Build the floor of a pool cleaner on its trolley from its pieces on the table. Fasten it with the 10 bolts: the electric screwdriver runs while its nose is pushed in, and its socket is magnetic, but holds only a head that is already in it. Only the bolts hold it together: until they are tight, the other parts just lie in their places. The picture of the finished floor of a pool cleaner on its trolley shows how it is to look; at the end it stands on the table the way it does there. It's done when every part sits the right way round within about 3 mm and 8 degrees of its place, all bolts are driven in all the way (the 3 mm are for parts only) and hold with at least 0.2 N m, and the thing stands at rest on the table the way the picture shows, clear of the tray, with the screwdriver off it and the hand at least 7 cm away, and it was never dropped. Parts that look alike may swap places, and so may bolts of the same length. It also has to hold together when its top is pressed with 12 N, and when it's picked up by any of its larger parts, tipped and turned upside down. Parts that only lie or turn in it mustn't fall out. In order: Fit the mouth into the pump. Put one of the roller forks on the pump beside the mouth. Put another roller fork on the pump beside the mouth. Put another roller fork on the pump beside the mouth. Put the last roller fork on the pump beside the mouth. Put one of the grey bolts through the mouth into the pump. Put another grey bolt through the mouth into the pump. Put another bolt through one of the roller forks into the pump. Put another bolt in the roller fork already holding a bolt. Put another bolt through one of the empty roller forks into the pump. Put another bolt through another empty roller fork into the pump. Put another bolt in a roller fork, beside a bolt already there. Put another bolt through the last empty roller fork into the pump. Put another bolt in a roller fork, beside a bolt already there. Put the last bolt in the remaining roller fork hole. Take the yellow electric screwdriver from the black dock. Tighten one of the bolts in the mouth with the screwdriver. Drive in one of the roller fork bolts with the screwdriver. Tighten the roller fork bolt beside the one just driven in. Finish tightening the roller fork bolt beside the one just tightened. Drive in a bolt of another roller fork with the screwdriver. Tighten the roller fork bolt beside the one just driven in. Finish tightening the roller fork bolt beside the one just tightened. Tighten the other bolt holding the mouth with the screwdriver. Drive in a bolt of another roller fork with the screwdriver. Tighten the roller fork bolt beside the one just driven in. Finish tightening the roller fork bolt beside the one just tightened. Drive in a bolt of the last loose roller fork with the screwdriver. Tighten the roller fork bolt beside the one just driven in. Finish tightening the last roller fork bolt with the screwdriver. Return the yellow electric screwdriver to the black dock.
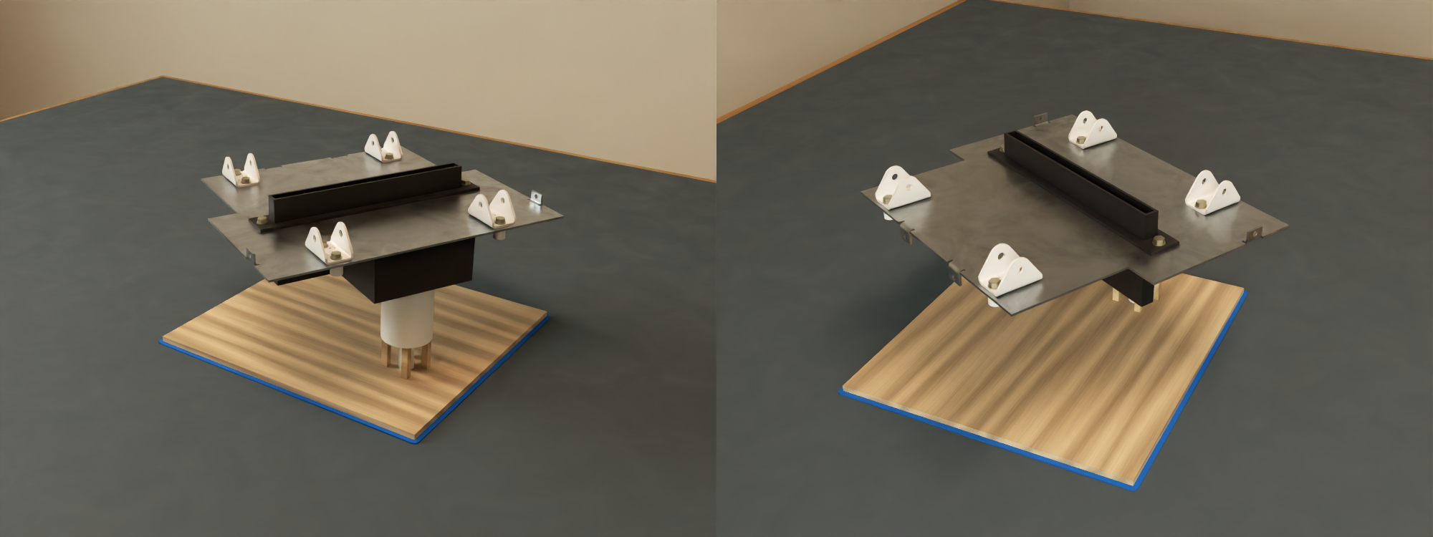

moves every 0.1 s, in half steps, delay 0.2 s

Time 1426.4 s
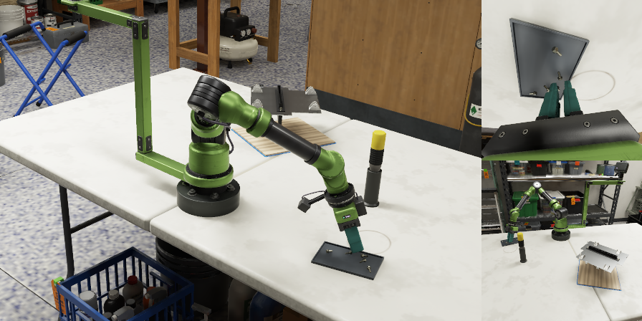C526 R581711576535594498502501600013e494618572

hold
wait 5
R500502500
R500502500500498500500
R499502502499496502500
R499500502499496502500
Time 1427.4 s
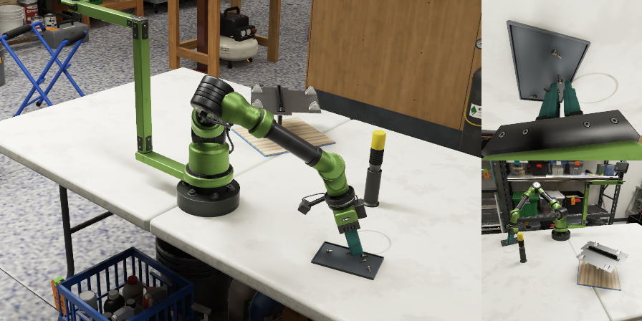C526 R581712576534594498502501600013e495618572

hold
R500500500
R500500500500500500487
hold
hold
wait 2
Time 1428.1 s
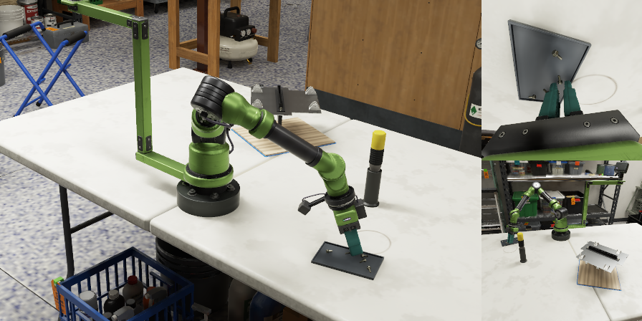C526 R581712576534594498499502600007e495618572

hold
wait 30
R500496500
R500478500
R498458506500498500500
R496438527502490501500
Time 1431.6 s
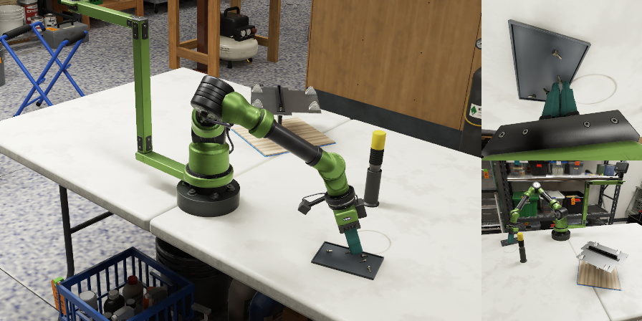C526 R581711576534594498500502600006e494617573

R494430550503484502500
R494428567506478502500
R491430577506476502500
R491438585506474502500
R489448591506474502500
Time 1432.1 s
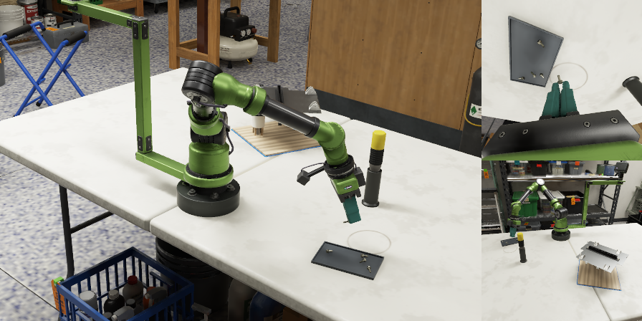C526 R579693590532594506484499599006e488610578

R489462598506474502500e498494506
R488476602506476502500
R488488607507476500500
R487496611508474499500
R488500609508474499500
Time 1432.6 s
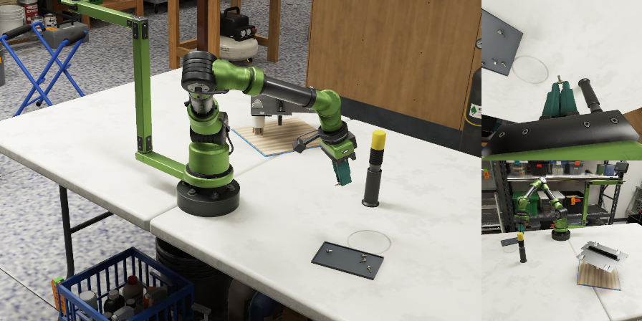C526 R575684619528594519460494591006e489607581

R488498609507476500500e540502499
R487498611507476497500
R487498611507476497500
R489498612508474496500
R489498612510474497500
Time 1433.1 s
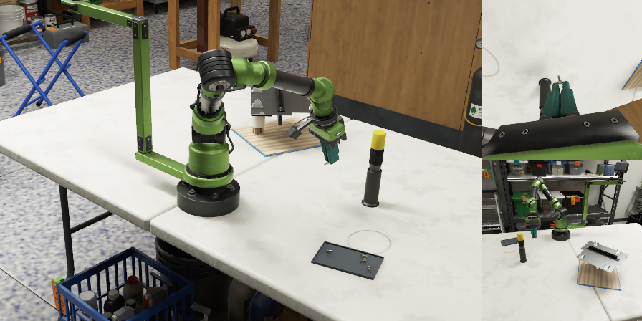C526 R571683649523592530440489579006e500606583

R487496611510476497500
R487494604508478496500e560496526
R488492585508482496500
R490490566507486497500e528488530
R488488558505486496500e504462552
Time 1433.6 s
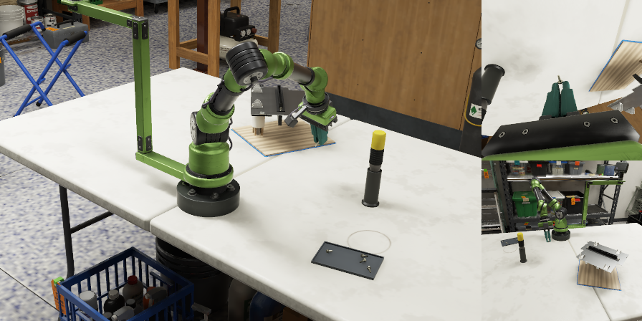C526 R567682675519589541425486565006e515604590

R486488557505486496500e476434589
R486486557505488496500e457426612
R489484556505488496500e452436618
R490482559505486496500e455452615
R487478570508484496500e453466617
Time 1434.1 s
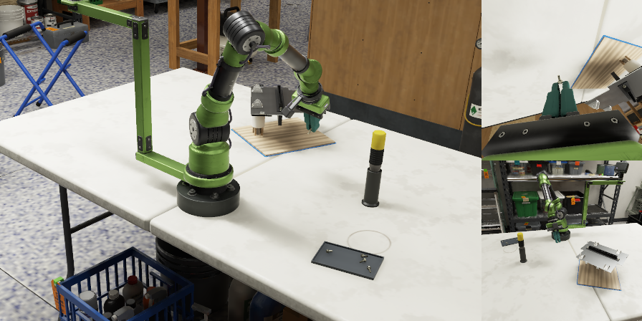C526 R563679689516588545418486556006e508589614

R482476580509484494500
R480474589510482493500
R476472599510478493500e458496603
R476468606510476493500e472502581
R473468606511478491500
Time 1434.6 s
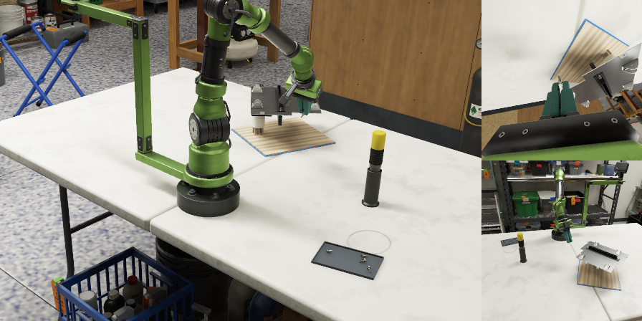C526 R558673711513583554409488541006e496584643

R473468606511478491500
R473470606511478491500
R476476606511478491500
R476488606511478491500
R474500605513480489500
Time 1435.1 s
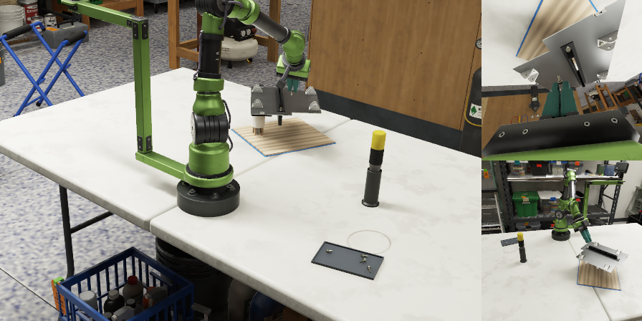C526 R550665742506577564402493518006e492587659

R474510602513480489500
R479520588511482491500
R486528564507488493500
R493530537506492495500
R498524513
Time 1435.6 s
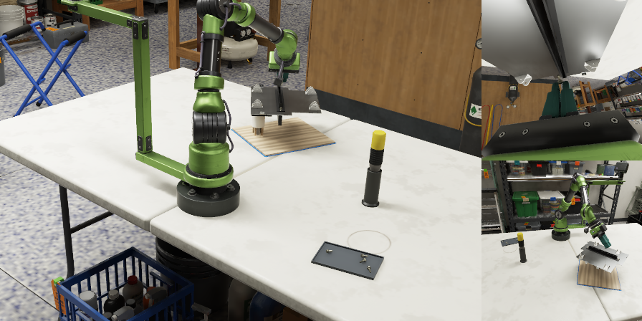C526 R544669764501571571400499503006e493594675

R499516502
hold
hold
hold
hold
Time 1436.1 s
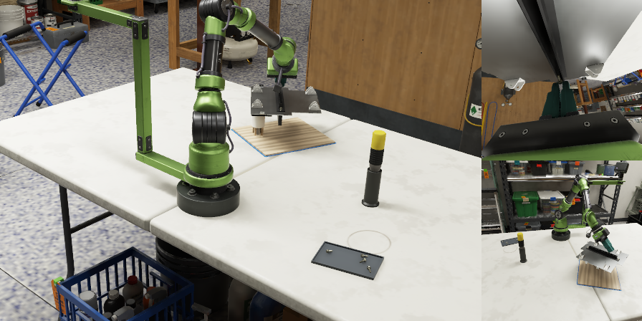C526 R544673765501570572400500501006e494595678

R500500500
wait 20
R502502501506506499500
R500502503513512499500
R499504502513512499500
R501506498508508499500
R501506498
R502502501502502501514
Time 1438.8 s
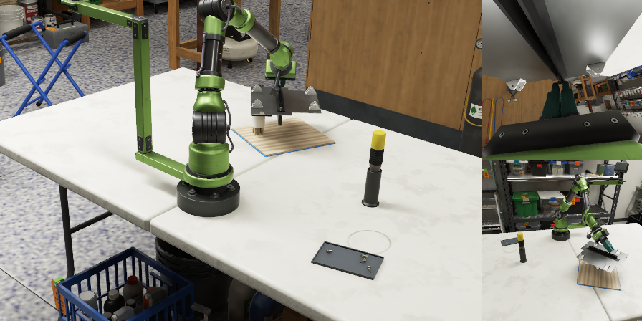C526 R544674766507564577400500509006e493594676

R500502500500500500507
R500500500500500500500
hold
hold
R500498500493498500500
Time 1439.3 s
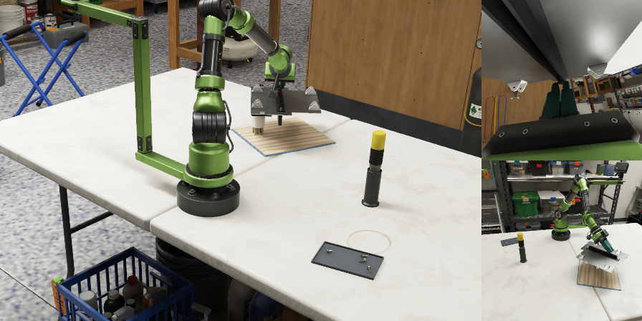C526 R544675766507563577400500509013e493595677

R499496502483498503500
R499498502470496503500
R499502502460494504500
R498504499453494503500
R501504496452496502500
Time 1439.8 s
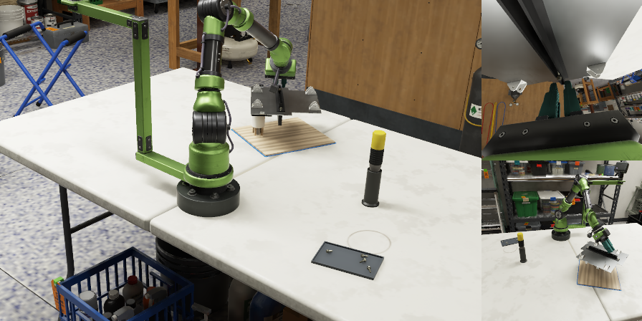C526 R544674766504575566400500507013e492597680

R501504496453496501500e492546556
R501504496457496501500
R500502497469496502500
R501500498482498502500
hold
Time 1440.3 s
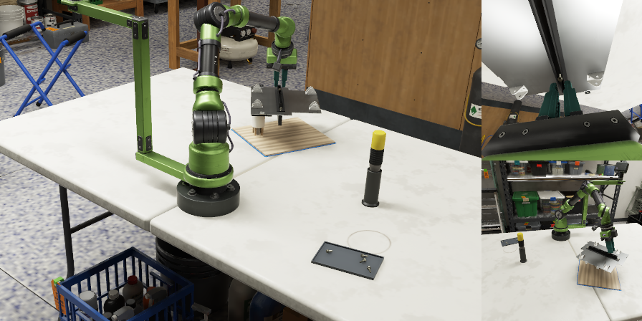C526 R544675765501595531400501502013e491607692

R499502502497500500500
R500500500
hold
hold
hold
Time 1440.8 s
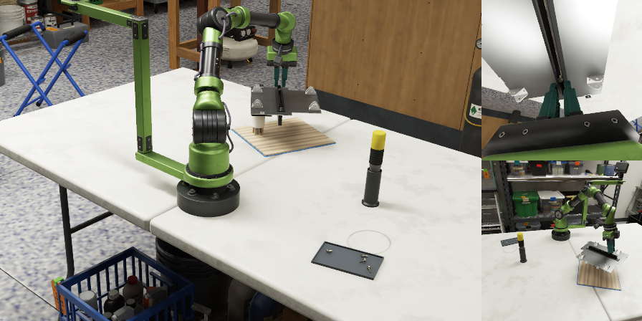C526 R544675765501597525400500502013e491608694

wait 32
R500500500500502500500
R502500501500512500500
R502502501500522500500
R502502501500530500500
R502502501500534500500
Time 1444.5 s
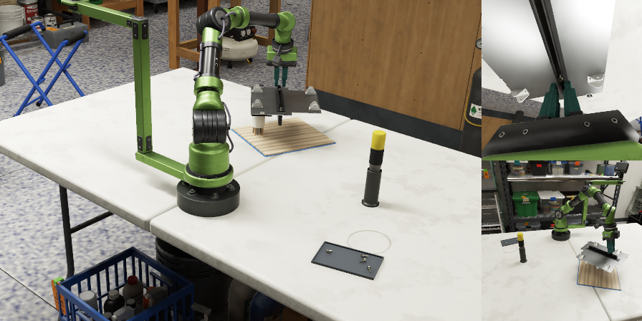C526 R544675765503597525401500510013e490609694

R504502501500536500500
R503502502500534500500
R504502501500534500500
R502504501500530500500e479516512
R502506501500520500500
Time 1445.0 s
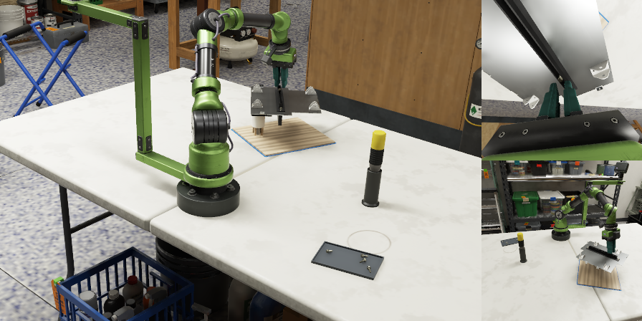C526 R545675766511597523409500541013e486611696

R502508501500510500500
hold
hold
R500502500
hold
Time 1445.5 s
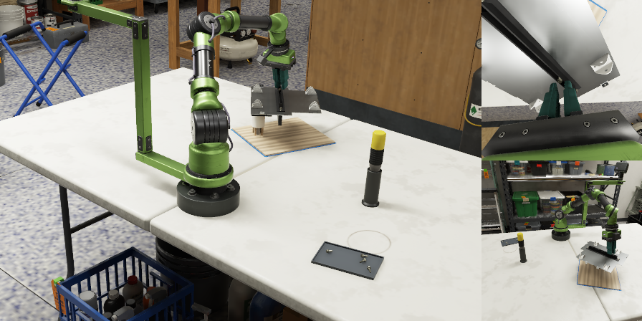C526 R545677766513597522413500550013e484613697

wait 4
R500500497500502500500
R500500497500504500486
hold
hold
hold
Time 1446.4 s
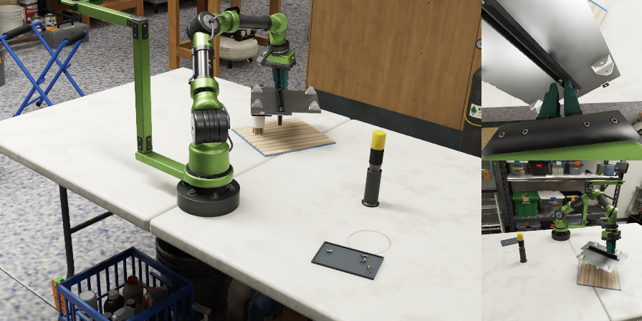C526 R545677765513597522414500551008e484613697

hold
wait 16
R500488500
R498470499
R497454500500506500500
R493444503500516500500
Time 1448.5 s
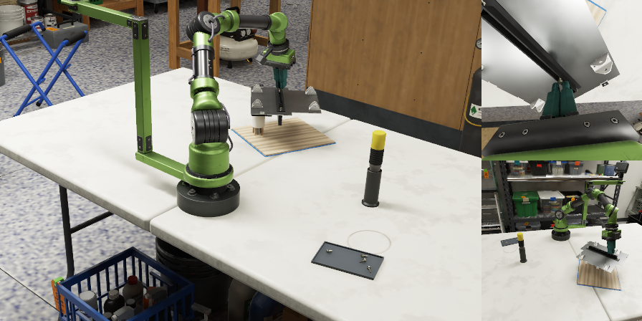C526 R545674765513597522414500551006e484612697

R485442507500528500500
R479444509499542502500
R477456511499550502500
R477472511499552502500
R476492513499552502500
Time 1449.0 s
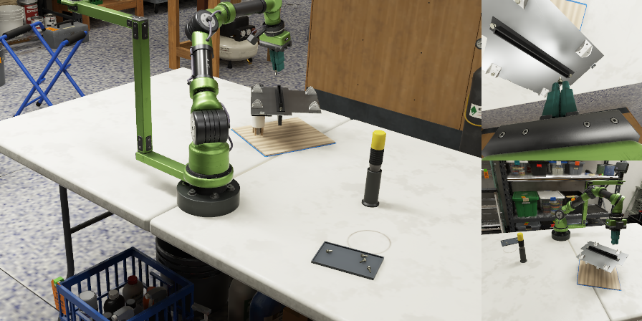C526 R541660767519597516433500575006e482613697

R477514511499554502500e489538526
R479534509499554502500
R477550508499552502500
R479556509500548503500
R483554507500544503500
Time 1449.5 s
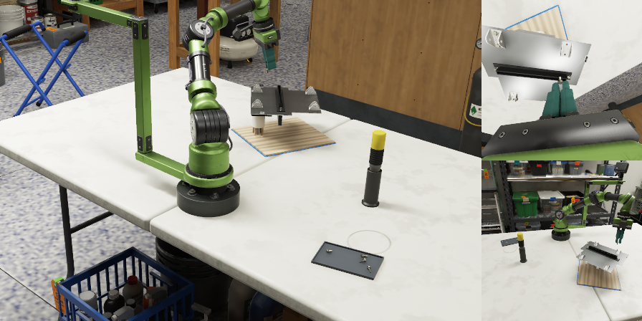C526 R534666770523597504481501598006e479622703

R488548503502532501500
R492542501500518500500
R497532500
R500524500
R500514500500500500500
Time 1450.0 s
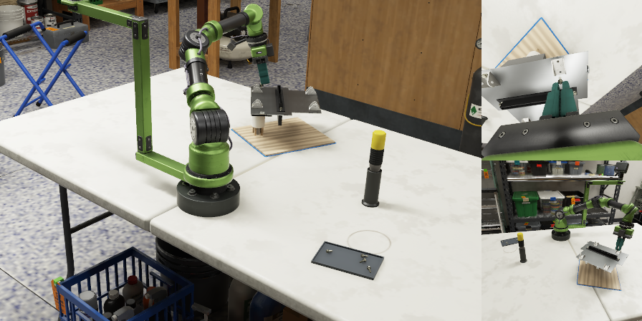C526 R532677770522597499502500600006e476629706

hold
hold
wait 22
R500500500499500502500
R500502503498500503500
R500502503498500503500
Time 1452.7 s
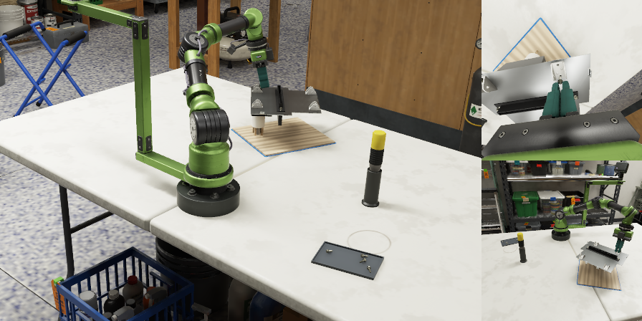C526 R532679771522597499502501600006e476630707

hold
hold
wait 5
R500504500
R500508500
R500508500
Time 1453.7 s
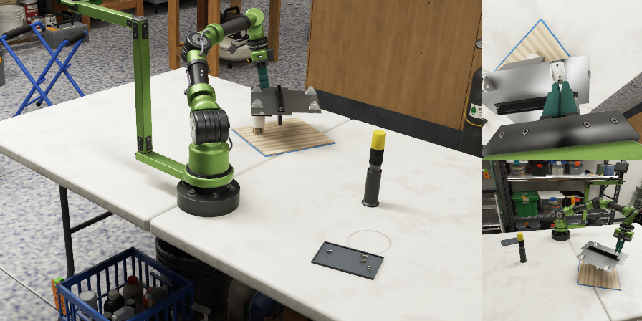C526 R532679771521598498502502600006e478630707

hold
hold
hold
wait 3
R502500501498500499500
hold
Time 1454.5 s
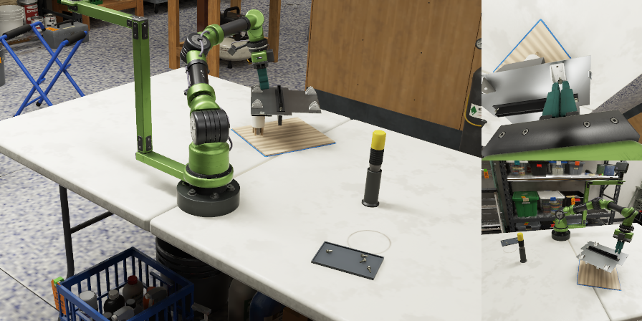C526 R532680771521598498502502600006e478631707

R500500500500500497514
R500500500501500496504
R502500501500500497500
hold
hold
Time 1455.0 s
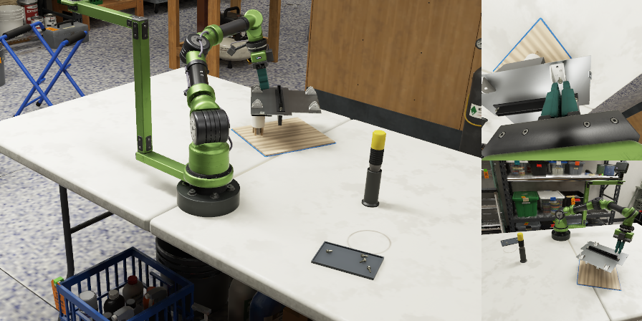C526 R532680771523597497502503600020e477631707

hold
hold
hold
hold
hold
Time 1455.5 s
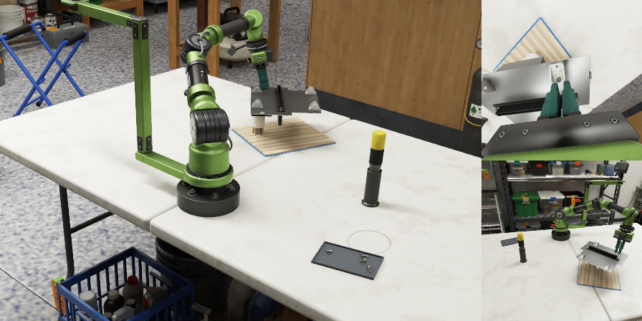C526 R532680771522597497502503600010e477631707

hold
hold
hold
hold
hold
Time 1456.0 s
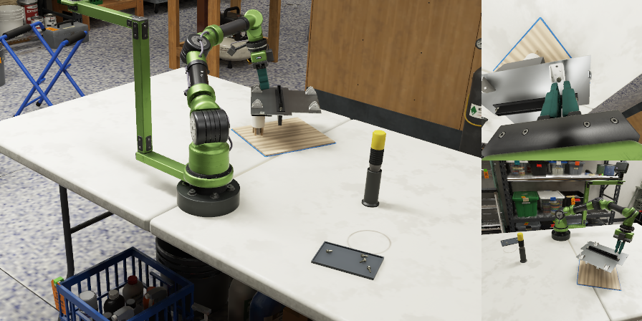C526 R532680771522597497502503600010e477631707

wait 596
R501496498
R510480497500502500500
R518464486500506500503e510490497
R524462453500518500500
R527470421500530500500
R531478404498536499500
R531486399497540500500
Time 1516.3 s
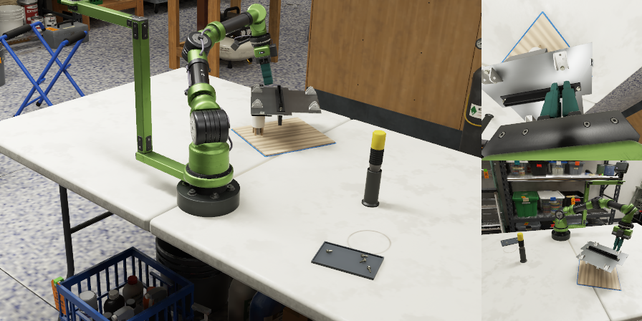C526 R537673762522597494514503599013e476627705

R530498396497540500500
R530506396497540500500e496440460
R530514396497540500500e515416444
R529520398498540499500e522426445
R530522396498540499500e524442453
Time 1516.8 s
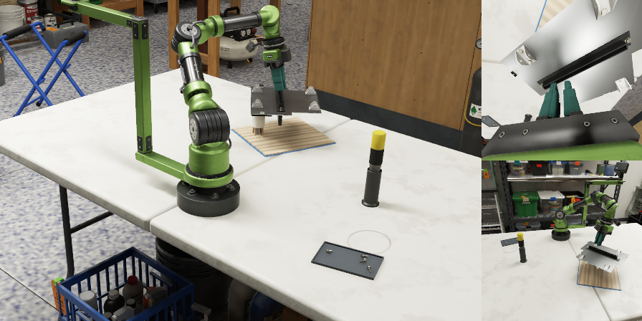C526 R546672735518597486548504587013e473613696

R530520396499540502500e530450455
R527520397499540502500e535452454
R526520398497538500500e538456454
R529520398497538500500e544460453
R530520396498538499500
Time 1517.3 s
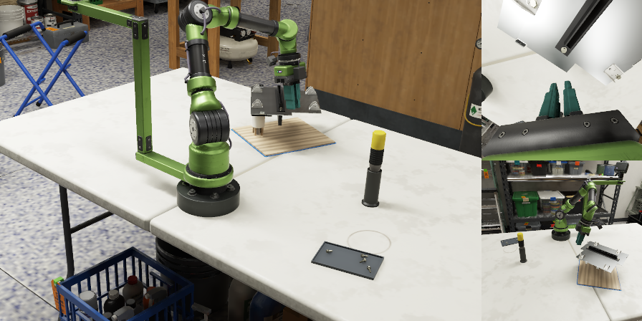C526 R553677710512597480574504567013e482599683

R530518396500538500500
R529518398499540502500
R528516399499540502500
R523516399497538500500
R518514400500538500500
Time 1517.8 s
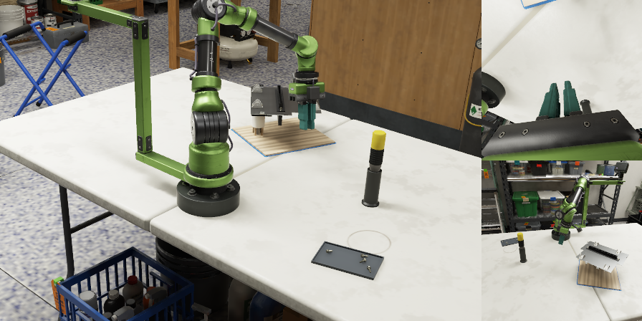C526 R562683680502597476594506532013e491596679

R512510398500540500500
R506506396499540502500
R501504395497538500500
R496502396497538500500
R493502397500538500500
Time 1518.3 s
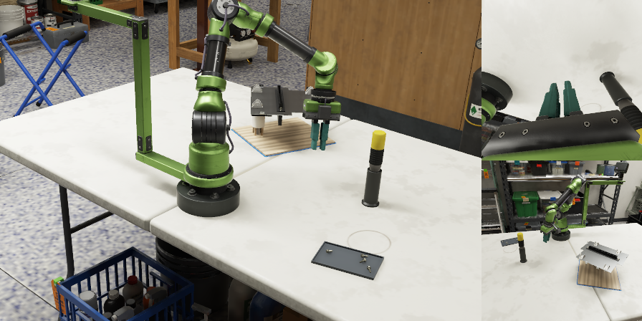C526 R565686652493597476600506497013e500595677

R492500394500538500500
R492500394499538502500
R491498395499540502500
R491498395500540500500
R492500394500538500500
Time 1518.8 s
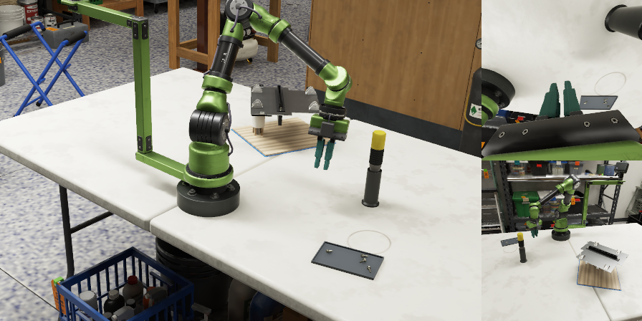C526 R564686624484597481592508461013e514596672

R492506394499538502500
R492514398499538502500
R493528404499538502500
R494544409500538500500
R493556417498540499500
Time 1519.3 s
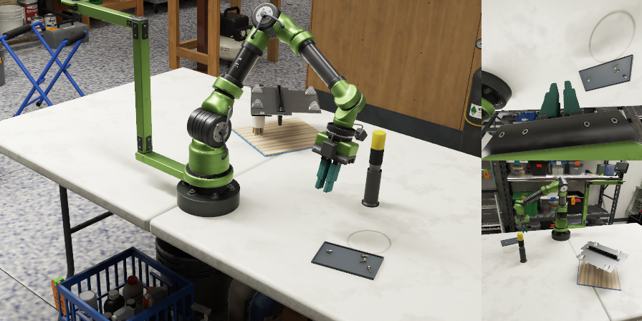C526 R562689596477597488572509431013e534601660

R495562420498540499500
R497564429500534500500
R499562450500524500500
R500554473498514499500
R501538488498506499500
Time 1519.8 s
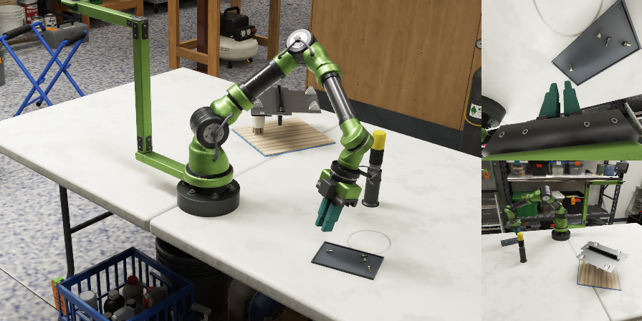C526 R561705577474596497546510412013e553615644

R500520497
R500508500
hold
hold
hold
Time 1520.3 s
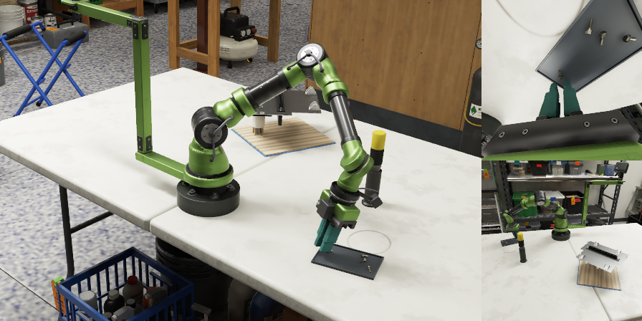C526 R561710575474597497544509410013e555618642

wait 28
R500498500500502500540
R504490501501508496540
R508478499502516487540
R515468496503528478540
R522466494504540471540
R527464493502544467540
